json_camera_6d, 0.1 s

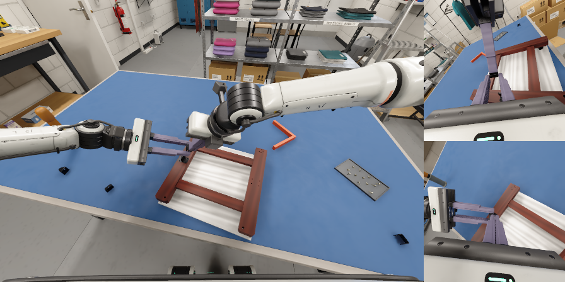R -59 18 490, -46 33 83, 89 17 43, 0. L -86 25 508, 89 16 43, 1 93 -36, 25. Base. Camera 526, 0 -66 -75
{"right": {"position": [-0.059, 0.018, 0.490], "rotation": [-0.002, -0.930, 0.367, 0.889, 0.166, 0.428], "gripper": 0.000}, "left": {"position": [-0.086, 0.025, 0.508], "rotation": [0.464, -0.322, -0.825, 0.007, 0.933, -0.360], "gripper": 0.025}, "base": [0.000, 0.000, 0.000]}

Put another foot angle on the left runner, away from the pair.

{"right": {"position": [-0.059, 0.018, 0.490], "rotation": [-0.002, -0.931, 0.365, 0.889, 0.165, 0.427], "gripper": 0.000}, "left": {"position": [-0.086, 0.025, 0.508], "rotation": [0.465, -0.322, -0.825, 0.005, 0.933, -0.361], "gripper": 0.040}, "base": [0.000, 0.000, 0.000]}
